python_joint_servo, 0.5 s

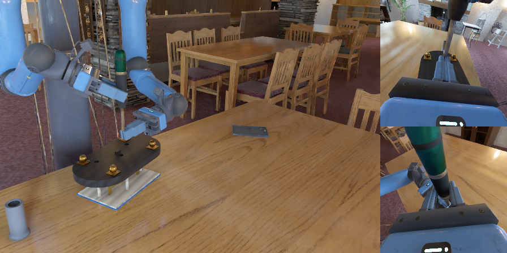R joints -3 -6 126 53 -82 129, 455 -19 290, 38 81 -45, 91 -42 0, 30. L joints -3 -6 91 81 -72 89, 452 -9 168, 26 -95 -16, -96 -27 0, 2. Torso joints 724. Base. Camera 1291 -403 573, -74 55 -38, 58 81 3
right.servo_j([-0.052, -0.109, 2.201, 0.928, -1.428, 2.253])
right.gripper.move(0.030)
left.servo_j([-0.046, -0.100, 1.597, 1.419, -1.252, 1.550])
left.gripper.move(0.002)
torso.move(0.724)
base.move(0.000, 0.000, 0.000)

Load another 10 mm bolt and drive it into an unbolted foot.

right.servo_j([-0.055, -0.105, 2.208, 0.924, -1.434, 2.263])
right.gripper.move(0.000)
left.servo_j([-0.045, -0.101, 1.599, 1.428, -1.251, 1.547])
left.gripper.move(0.000)
